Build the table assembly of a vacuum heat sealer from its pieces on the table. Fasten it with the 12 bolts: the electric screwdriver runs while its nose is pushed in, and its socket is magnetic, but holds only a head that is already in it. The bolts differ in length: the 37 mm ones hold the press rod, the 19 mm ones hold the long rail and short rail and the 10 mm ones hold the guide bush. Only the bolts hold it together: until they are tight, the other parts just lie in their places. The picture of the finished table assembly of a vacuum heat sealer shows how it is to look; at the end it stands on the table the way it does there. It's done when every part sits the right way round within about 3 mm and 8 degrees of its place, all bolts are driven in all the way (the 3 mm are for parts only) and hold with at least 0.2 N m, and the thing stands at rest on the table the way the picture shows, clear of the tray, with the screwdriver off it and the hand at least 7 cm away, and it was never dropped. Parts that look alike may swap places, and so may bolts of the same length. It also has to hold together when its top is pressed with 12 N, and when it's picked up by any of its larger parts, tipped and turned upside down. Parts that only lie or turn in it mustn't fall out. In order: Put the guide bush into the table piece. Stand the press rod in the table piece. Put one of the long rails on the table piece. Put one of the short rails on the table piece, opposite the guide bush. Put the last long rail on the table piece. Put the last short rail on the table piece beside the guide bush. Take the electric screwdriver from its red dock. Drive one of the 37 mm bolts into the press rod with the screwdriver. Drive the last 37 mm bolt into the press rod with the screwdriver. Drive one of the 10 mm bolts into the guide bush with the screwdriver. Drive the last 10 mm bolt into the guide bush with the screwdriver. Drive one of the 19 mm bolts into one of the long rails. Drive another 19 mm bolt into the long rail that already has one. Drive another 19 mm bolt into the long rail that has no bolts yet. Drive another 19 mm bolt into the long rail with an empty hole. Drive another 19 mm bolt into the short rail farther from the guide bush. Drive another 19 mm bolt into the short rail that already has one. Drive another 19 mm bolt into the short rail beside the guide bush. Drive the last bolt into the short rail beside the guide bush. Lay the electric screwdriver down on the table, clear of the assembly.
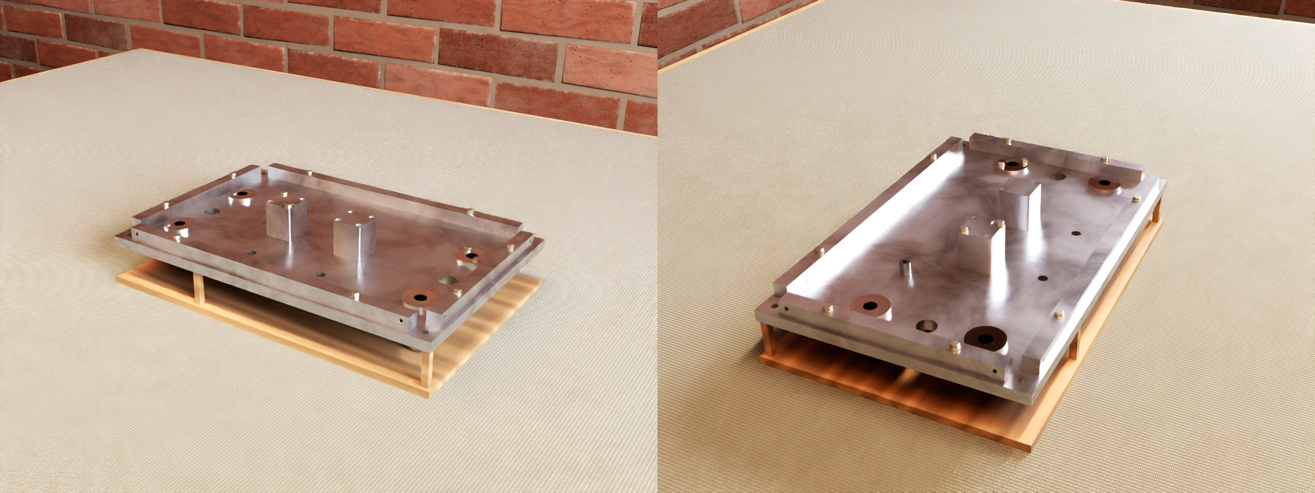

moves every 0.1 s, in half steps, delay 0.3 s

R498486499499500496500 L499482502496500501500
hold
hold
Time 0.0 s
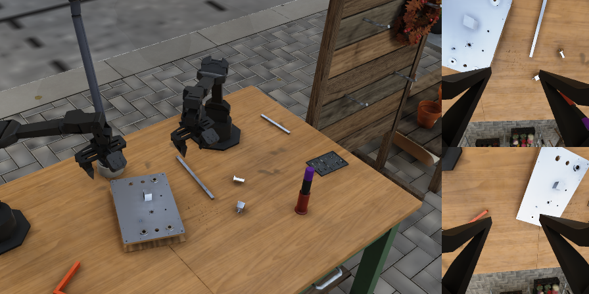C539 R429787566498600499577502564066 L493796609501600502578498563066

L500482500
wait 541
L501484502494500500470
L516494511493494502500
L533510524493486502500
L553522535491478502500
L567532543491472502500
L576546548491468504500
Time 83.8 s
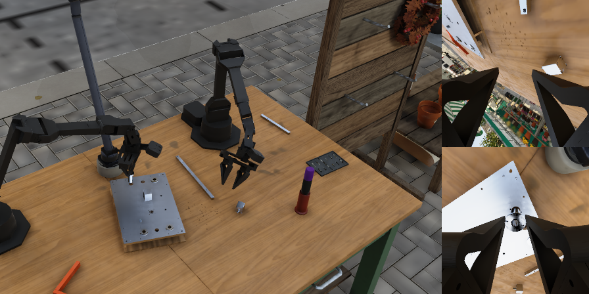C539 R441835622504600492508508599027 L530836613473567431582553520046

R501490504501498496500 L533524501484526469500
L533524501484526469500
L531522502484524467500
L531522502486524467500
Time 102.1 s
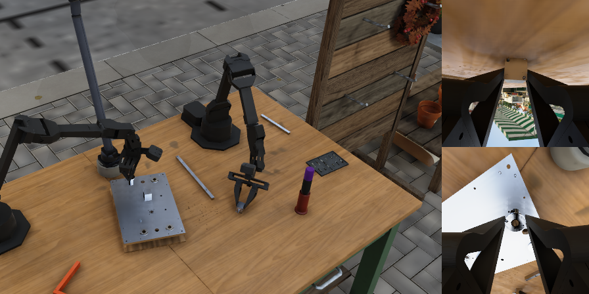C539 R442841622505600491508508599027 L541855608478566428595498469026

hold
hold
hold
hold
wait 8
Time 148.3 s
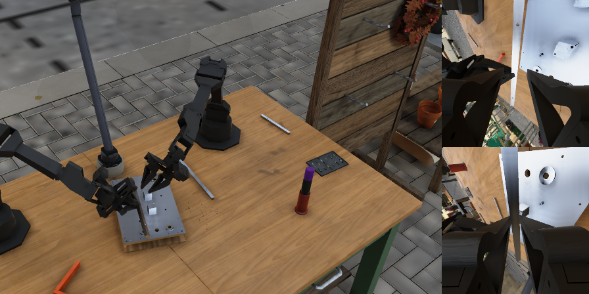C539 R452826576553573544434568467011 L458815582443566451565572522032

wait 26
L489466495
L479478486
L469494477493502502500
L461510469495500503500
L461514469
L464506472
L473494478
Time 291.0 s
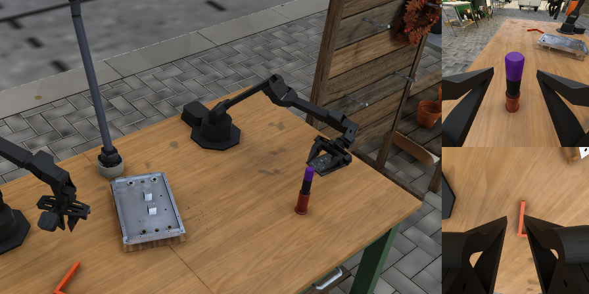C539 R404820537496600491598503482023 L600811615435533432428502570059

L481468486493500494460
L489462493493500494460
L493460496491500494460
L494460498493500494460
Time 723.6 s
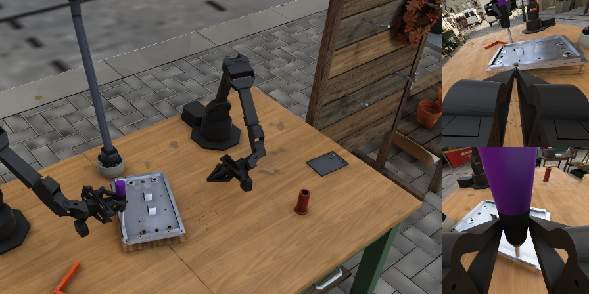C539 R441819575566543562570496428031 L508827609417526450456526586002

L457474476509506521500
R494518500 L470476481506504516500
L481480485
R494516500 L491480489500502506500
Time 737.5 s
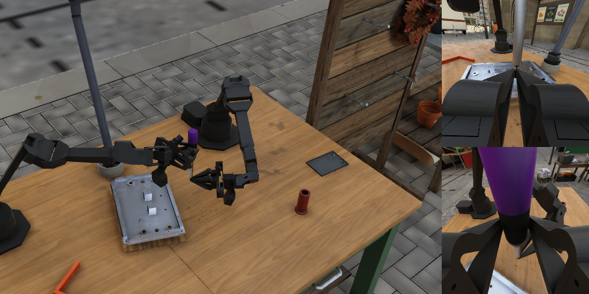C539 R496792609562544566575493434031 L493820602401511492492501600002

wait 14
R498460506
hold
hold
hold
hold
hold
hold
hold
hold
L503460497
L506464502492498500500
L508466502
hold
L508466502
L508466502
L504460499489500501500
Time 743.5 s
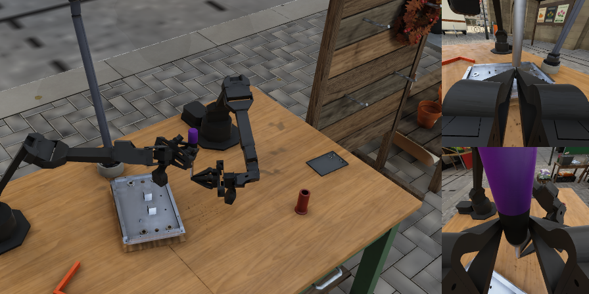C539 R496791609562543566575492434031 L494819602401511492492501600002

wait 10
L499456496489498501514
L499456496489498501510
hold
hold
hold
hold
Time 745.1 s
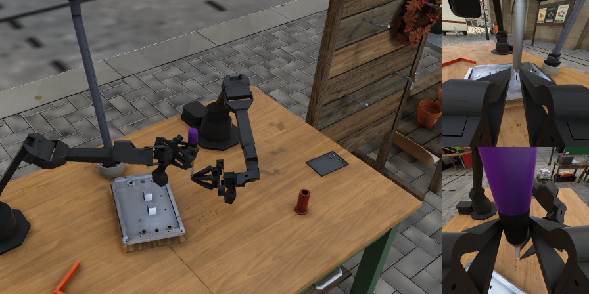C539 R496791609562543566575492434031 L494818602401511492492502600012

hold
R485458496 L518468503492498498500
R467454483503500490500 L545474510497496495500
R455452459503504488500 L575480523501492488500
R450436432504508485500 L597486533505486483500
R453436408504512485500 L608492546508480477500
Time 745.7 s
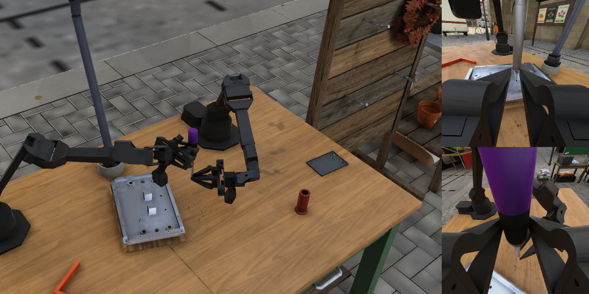C539 R496792609562543566575492434031 L494818602401510492492502600012

R454456394503514488500 L611496555509474474500
R458474389503514490500 L613500564512470470500
R460484388505514491500 L614502569514466471500
R465488393505512491500 L610502574516464471500
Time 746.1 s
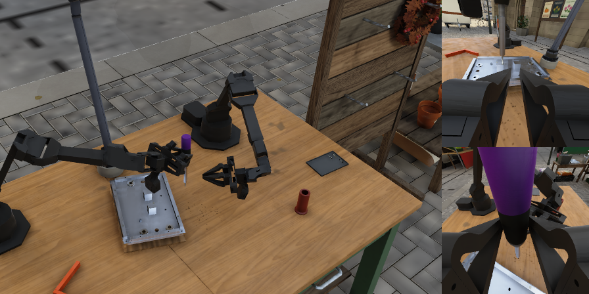C539 R490794603562543565574492434031 L506819606402518487487498599012

R467490400505512491500 L604500576516462471500
R473496416502512492500 L598500574518462472500
R477504432504510493500 L597502570518462472500
R484508454504506495500 L596504566518460474500
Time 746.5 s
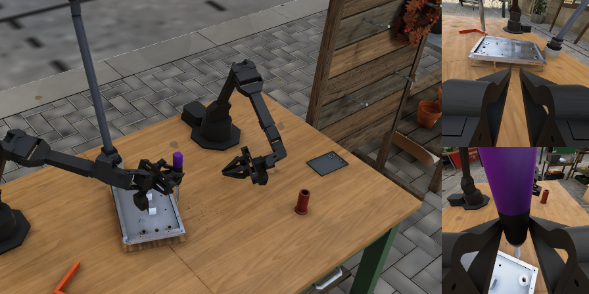C539 R485800585566544561570493429031 L524823616409533474470492595012

R490508470504504495500 L595508563517460476500
R496504484 L593508561519458476500
R498500493 L589508560518458478500
R501494496 L586504557520458479500
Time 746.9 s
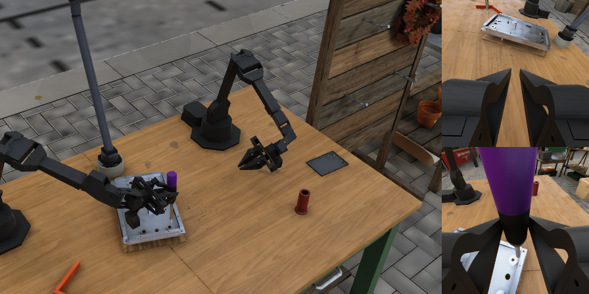C539 R482807573569544558566494425031 L539825628422549462450487585012

L585502554520458481500
L585502552520458481500
L585502552519458482500
L587502553519458482500
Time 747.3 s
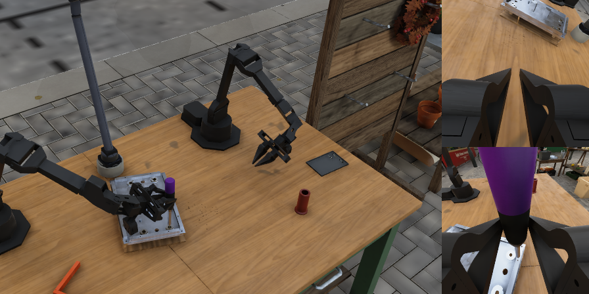C539 R481811572569544558566494425031 L553829637437561453431483570012

L588502551519456482500
L590500551520456481500
L590498551520456481500
L591498554521458483500
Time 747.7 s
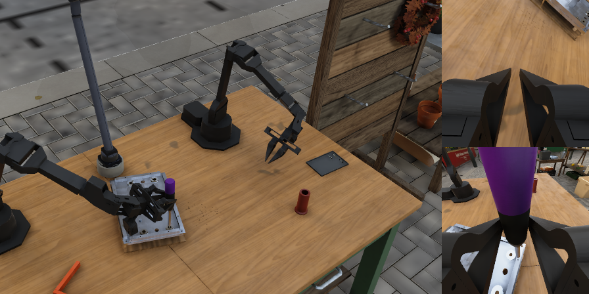C539 R481812572569544558566495425031 L566832645453572449416481551012

L590498558521458485500
L594500559522458487500
L594504559522458487500
L596506557524458490500
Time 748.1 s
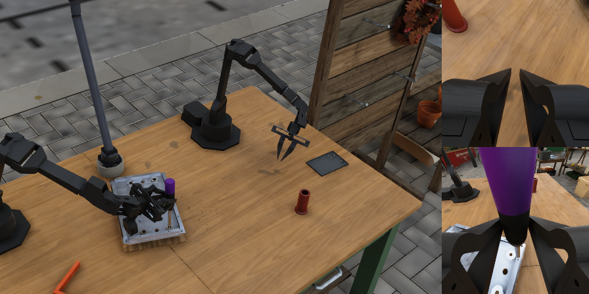C539 R481812572569544558566495425031 L580835655472582451405482525012

L597508556524458490500
L599506556525458490500
L600504559525458490500
L603502562525460490500
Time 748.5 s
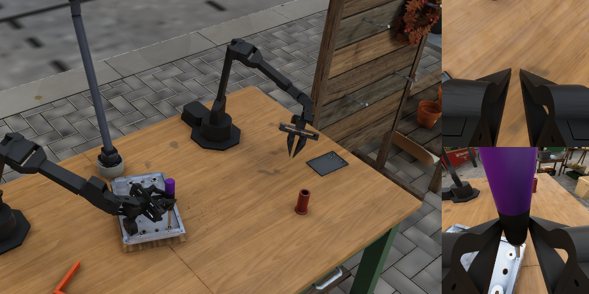C539 R481812572569544558566495425031 L593837664485589457401484500012

L607502564525460490500
L606502566527462491500
L606504566527462491500
L603508562527464493500
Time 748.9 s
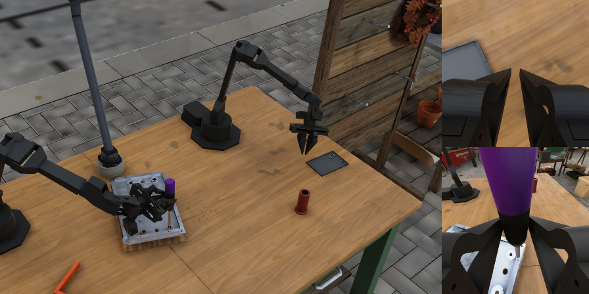C539 R481812572569544558566495425031 L604840672495594467403487479012

L601512557527466493500
L592518550524470494500
L581522545520474495500
L565522536514482495500
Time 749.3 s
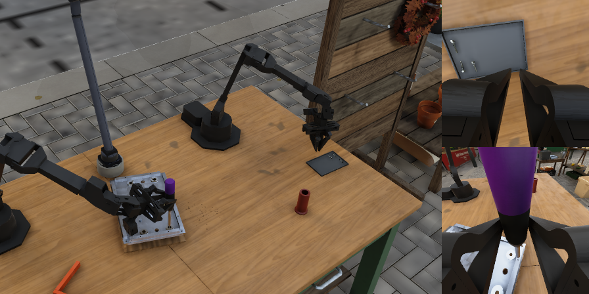C539 R481812572569544558566495425031 L619843682502598482410494458012

L549522526510488494500
L531518517505492495500
L516512511503494497500
L509504506
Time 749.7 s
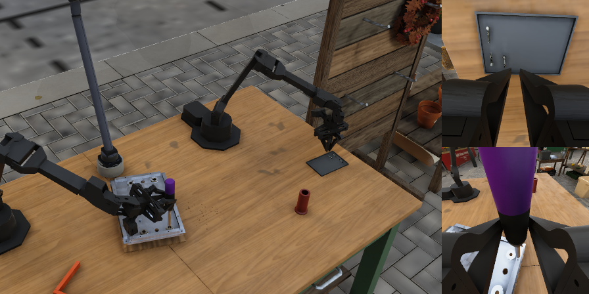C539 R481812572569544558566495425031 L631848689504600494417500445012

hold
hold
hold
hold
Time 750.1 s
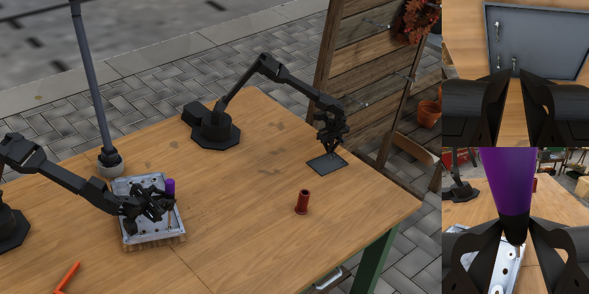C539 R481812571569544558566495425031 L633852691504600497418501442012

hold
hold
hold
hold
hold
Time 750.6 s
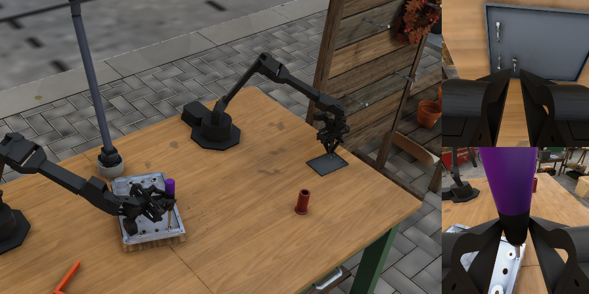C539 R481812571569544558566495425031 L633853691504600497418502442012

hold
hold
hold
hold
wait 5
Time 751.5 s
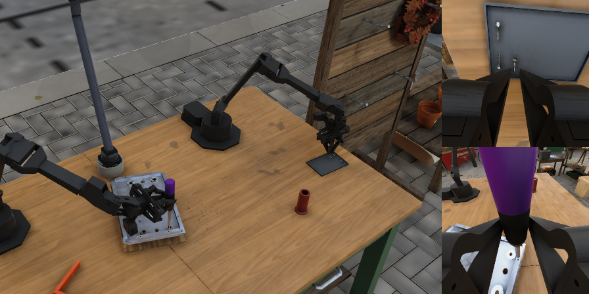C539 R481812571569544558566495425031 L633853691504600497418502442012

hold
hold
hold
hold
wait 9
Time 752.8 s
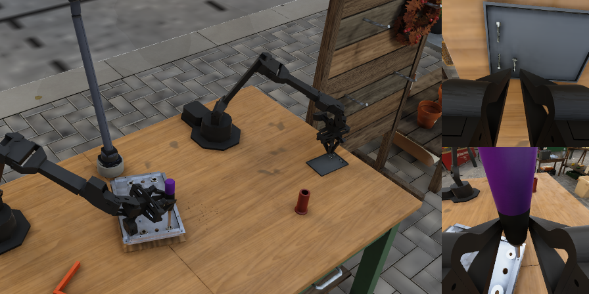C539 R481812571569544558566495425031 L633853691504600497418502442012

hold
hold
hold
hold
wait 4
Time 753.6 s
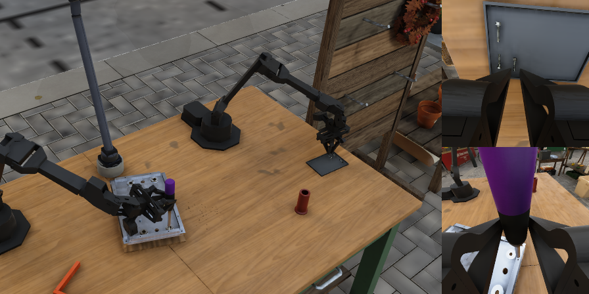C539 R481812571569544558566495425031 L633853691504600497418502442012

hold
hold
hold
hold
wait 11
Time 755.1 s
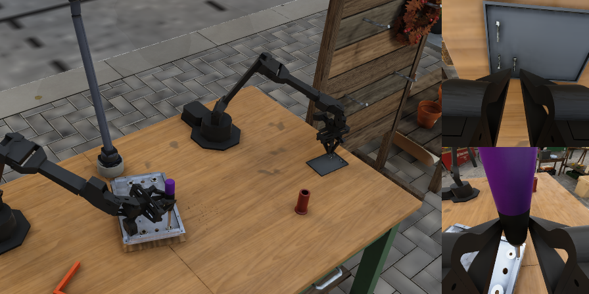C539 R481812571569544558566495425031 L633853691504600497418502442012

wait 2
R503476497 L511494499499500496500
R503480497 L514498494500502494500
R502484499 L512504495499502496500
R501488498 L505508495501502498500
R501488498 L504508495
R501486498 L504506495
R501486498 L504502495
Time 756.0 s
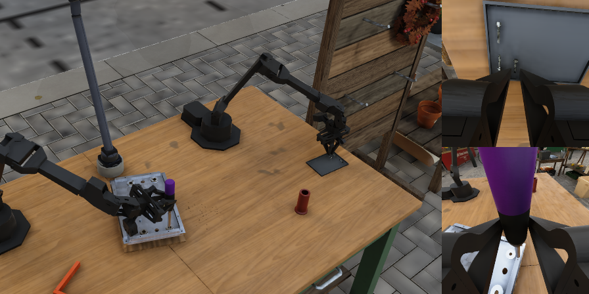C539 R481812571569544558566494425031 L634854691504600497418502442012

R499486498501500496500 L502500494
R499486498 L502500494
R500486500 L502500494
hold
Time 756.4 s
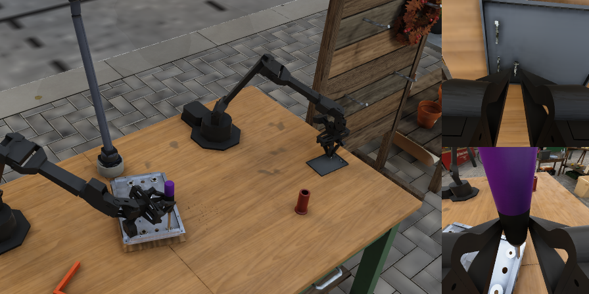C539 R480814572569544558566494425031 L634857691504600497418502442012

R502482501
hold
L502498494501502498488
hold
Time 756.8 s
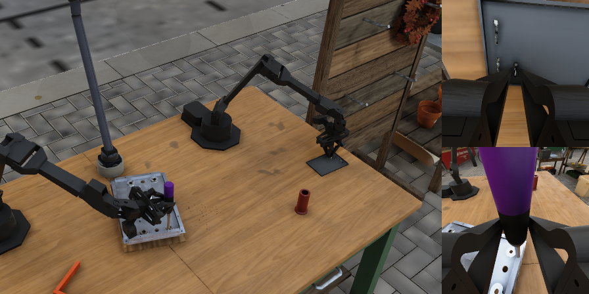C539 R480815572569544558566495425031 L634857691504600497418502442012

hold
hold
hold
hold
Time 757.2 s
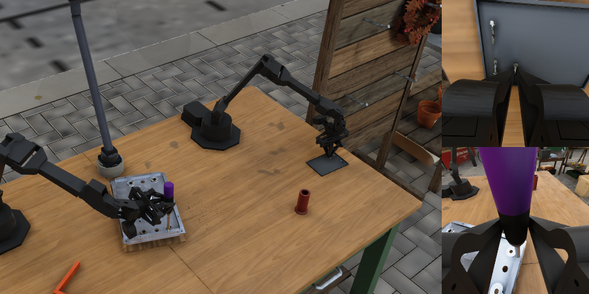C539 R480815572569544558566495425031 L633857690503600498418501443002

hold
hold
hold
hold
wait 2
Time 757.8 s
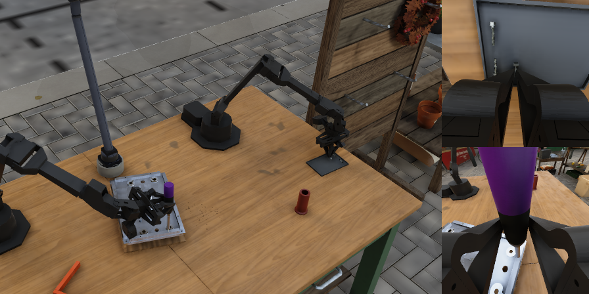C539 R480816572569544558566495425031 L633857690504600498418502443002

hold
hold
hold
hold
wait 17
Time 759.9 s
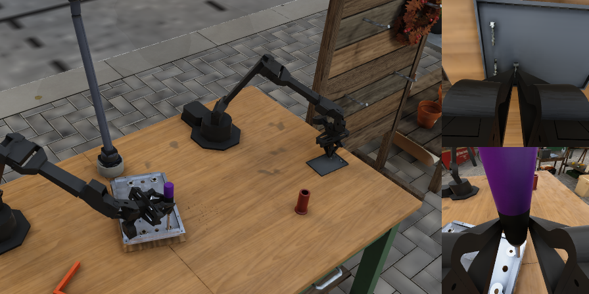C539 R480816572569544558566495425031 L633857690504600498418502443002

hold
hold
hold
hold
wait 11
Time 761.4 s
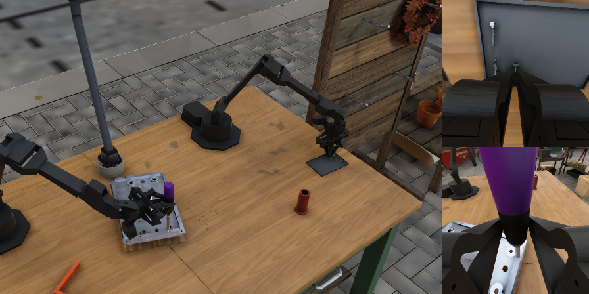C539 R480816572569544558566495425031 L633857690504600498418502443002

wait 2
L502486499499500498500
R504478501502500494500 L495460495495504495500
R504482501 L483434485492506492500
R503486503 L464410472485512488500
R503488503 L450396457479516484500
R501492502 L427408441474522482500
R501496502501500498500 L409426430471528484500
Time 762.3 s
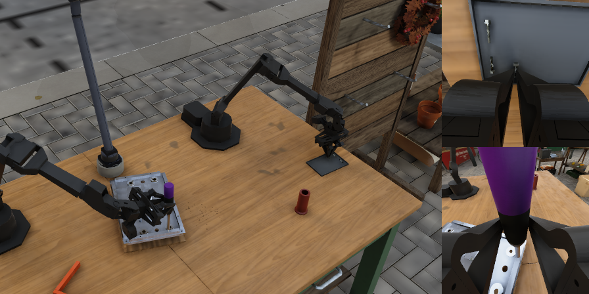C539 R480816572569544558566495425031 L631855689503600496417501444002

R499502502 L398444426469532483500
R498508501500500500500 L392456427467534485500
R496514501498498501500 L391462429466534487500
R496518501497498503500 L394462432466534489500
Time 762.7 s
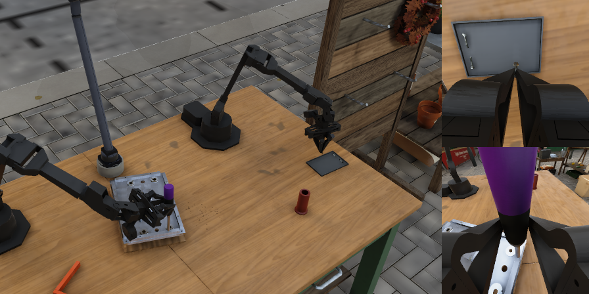C539 R480817572569544558566495425031 L620845682508598483411499455002

R496518501 L400462433468534489500
L403462432467536491500
R494516500 L403464432469538493500
L399466429468538495500
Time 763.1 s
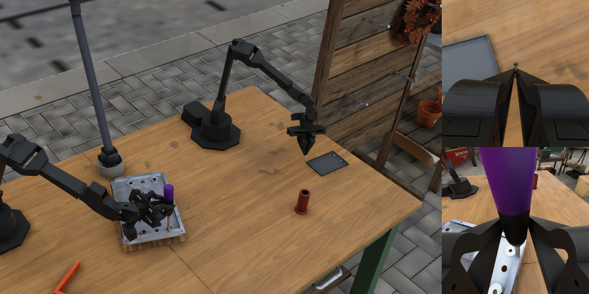C539 R480818572569544558567494426031 L602841671507593465404497473002

L397470430469538498500
R494516498 L398474433469540500500
R494516498499500504500 L402476434469540500500
L406476435468540502500
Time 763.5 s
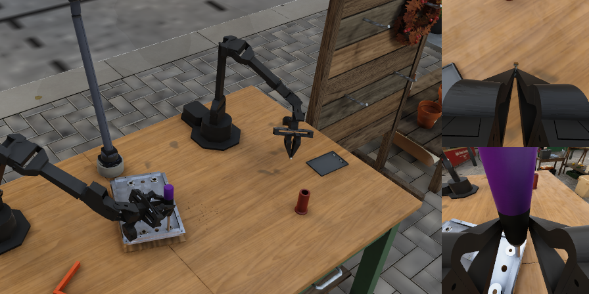C539 R480818572569544558567494426031 L587838661500587450400496494002

L405474430470540504500
L406474429471540507500
R496516499 L401476429471542509500
R496518499 L401478431472542511500
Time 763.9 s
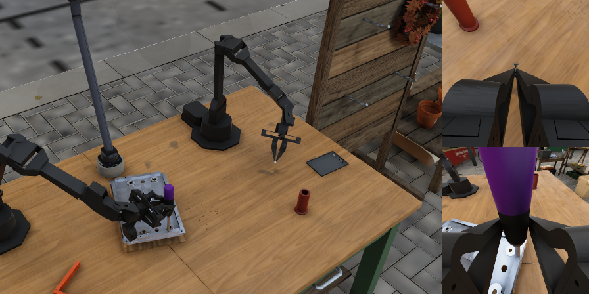C539 R480818572569544558567494426031 L572837652486578439402496517002

L402480434472542511500
R494518498 L404478434472542513500
L403474432472540513500
R494518498 L402472427471540515500
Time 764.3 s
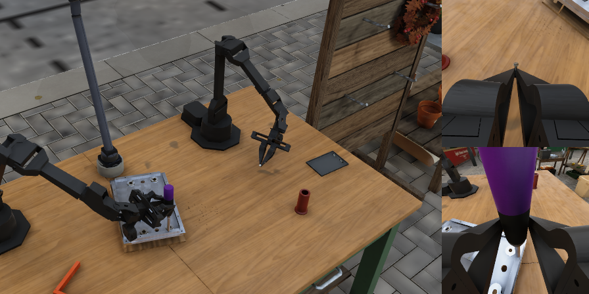C539 R480818572569544558567494426031 L557834641468568434408496540002

L401470423471540515500
R496518499 L397472422471540517500
L396472424472540519500
L394470423471538521500
